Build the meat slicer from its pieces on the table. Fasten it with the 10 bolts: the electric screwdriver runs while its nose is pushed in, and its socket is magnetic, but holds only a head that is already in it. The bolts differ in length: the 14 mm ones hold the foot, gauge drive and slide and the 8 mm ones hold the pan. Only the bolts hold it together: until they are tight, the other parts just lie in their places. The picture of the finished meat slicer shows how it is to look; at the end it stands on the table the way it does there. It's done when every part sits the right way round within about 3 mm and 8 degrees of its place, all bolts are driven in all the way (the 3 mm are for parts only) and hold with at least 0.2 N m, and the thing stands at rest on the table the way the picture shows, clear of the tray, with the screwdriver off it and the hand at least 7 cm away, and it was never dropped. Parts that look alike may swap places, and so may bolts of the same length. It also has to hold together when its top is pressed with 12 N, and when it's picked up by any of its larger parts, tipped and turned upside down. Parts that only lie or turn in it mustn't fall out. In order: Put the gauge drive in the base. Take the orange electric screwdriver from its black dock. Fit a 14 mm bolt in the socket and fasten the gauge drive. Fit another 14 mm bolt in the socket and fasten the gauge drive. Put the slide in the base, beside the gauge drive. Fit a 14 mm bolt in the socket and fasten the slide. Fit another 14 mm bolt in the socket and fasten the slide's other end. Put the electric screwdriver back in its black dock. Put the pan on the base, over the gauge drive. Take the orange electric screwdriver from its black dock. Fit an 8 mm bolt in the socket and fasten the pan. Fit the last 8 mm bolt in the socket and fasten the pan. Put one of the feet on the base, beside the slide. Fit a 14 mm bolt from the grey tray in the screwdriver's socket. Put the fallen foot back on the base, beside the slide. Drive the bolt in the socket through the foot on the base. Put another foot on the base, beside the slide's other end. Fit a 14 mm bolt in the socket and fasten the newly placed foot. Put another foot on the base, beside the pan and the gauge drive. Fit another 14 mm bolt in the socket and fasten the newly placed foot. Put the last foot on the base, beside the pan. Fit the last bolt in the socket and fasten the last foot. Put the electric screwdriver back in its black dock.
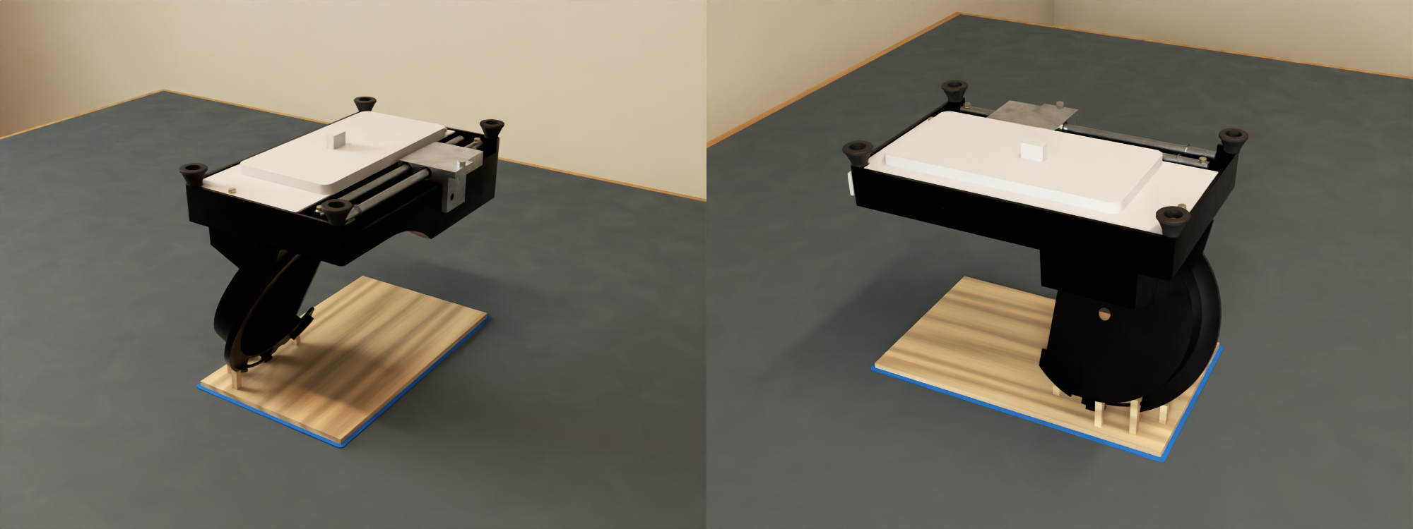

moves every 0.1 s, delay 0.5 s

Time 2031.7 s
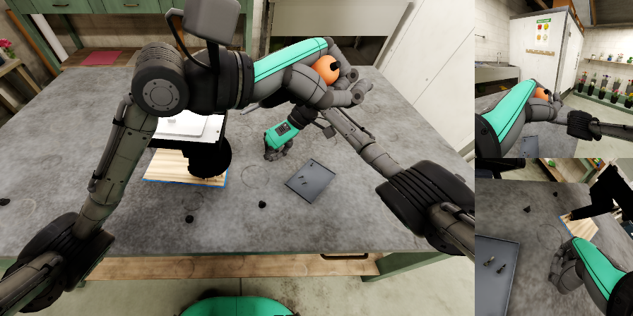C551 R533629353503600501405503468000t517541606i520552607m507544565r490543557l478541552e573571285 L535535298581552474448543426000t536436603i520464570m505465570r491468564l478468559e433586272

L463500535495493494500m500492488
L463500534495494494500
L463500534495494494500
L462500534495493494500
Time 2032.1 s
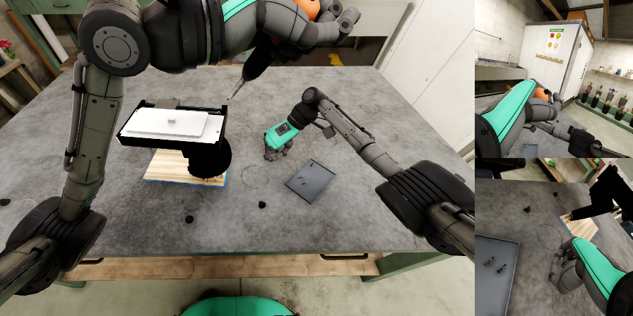C551 R533629353503600501405503468000t517541606i520552607m507544565r490543557l478541552e573571285 L527523306588542478460541418000t536436603i520464570m506465569r491468564l478468559e429582276

L462500534495493494500
L462500534495493494500l499490490
L463500533495493494500
L464500532495493494500
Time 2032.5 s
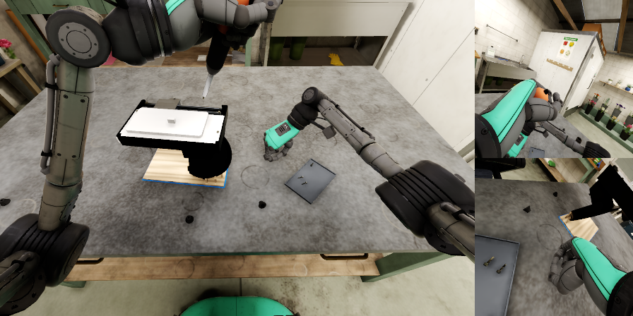C551 R533629353503600501405503468000t517541606i520552607m507544565r490543557l478541552e573571285 L512522321594530484473538411000t536436603i520464570m506465570r491468564l478468559e423585271

L464501532495493494500m499492488
L463501532495493494500
L463501532495493494500
L462501533495493494500
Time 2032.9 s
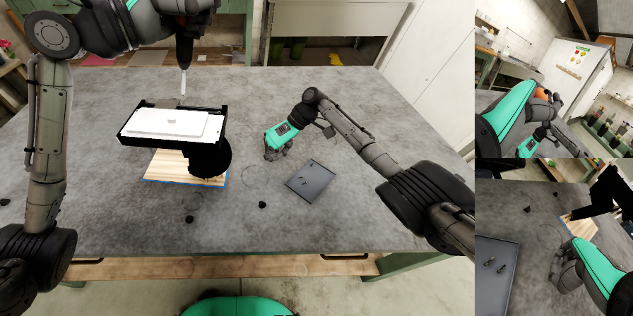C551 R533629353503600501405503468000t517541606i520552607m507544565r490543557l478541552e573571285 L495522337598519491485532406000t536436603i520464570m506465570r491468564l478468559e419585268

L462501534495493494500
L462500534495493494500
L463500532495493495500
L465499531495493495500l500490489
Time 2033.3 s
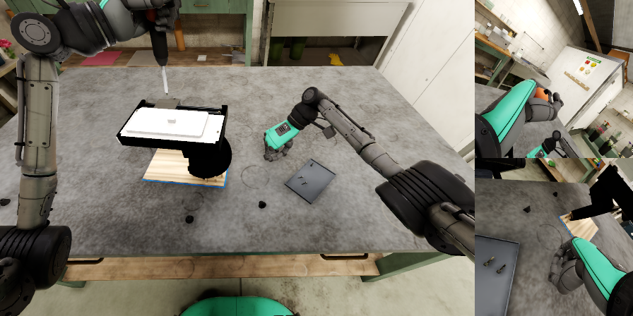C551 R533629353503600501405503468000t517541606i520552607m507544565r490543557l478541552e573571285 L480522352600509500498525403000t536436603i520464570m505465570r491468564l478468559e418584268

L471498525496495495500m500492488
L480498517497496497500
L489499510498497499500
Lr500487490
